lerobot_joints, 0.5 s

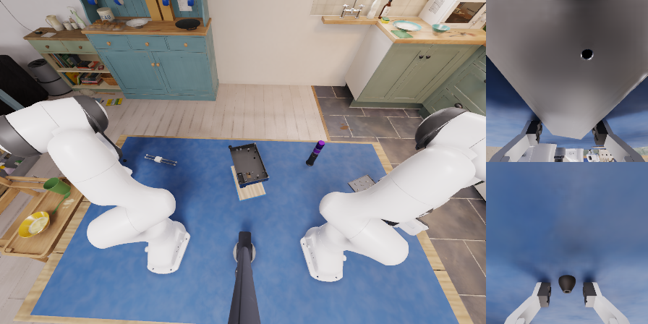R joints -43 21 -23 153 10 20 -30, 169 -701 16, -16 16 -97, -71 -71 0, 38. L joints -33 27 -21 138 26 44 -5, 288 676 16, -12 -40 -91, 95 -31 1, 59. Camera -89 3 901, 55 2 -83, 4 -100 0
{"right_j1.pos": -43.2, "right_j2.pos": 21.0, "right_j3.pos": -23.0, "right_j4.pos": 153.3, "right_j5.pos": 10.3, "right_j6.pos": 19.9, "right_j7.pos": -30.4, "right_grip.pos": 47, "left_j1.pos": -32.6, "left_j2.pos": 26.8, "left_j3.pos": -21.1, "left_j4.pos": 138.3, "left_j5.pos": 25.9, "left_j6.pos": 43.8, "left_j7.pos": -5.0, "left_grip.pos": 74}

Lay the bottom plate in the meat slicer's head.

{"right_j1.pos": -43.2, "right_j2.pos": 21.0, "right_j3.pos": -23.0, "right_j4.pos": 153.3, "right_j5.pos": 10.3, "right_j6.pos": 19.9, "right_j7.pos": -30.4, "right_grip.pos": 18, "left_j1.pos": -32.3, "left_j2.pos": 26.1, "left_j3.pos": -21.3, "left_j4.pos": 138.7, "left_j5.pos": 25.5, "left_j6.pos": 44.1, "left_j7.pos": -4.6, "left_grip.pos": 72}
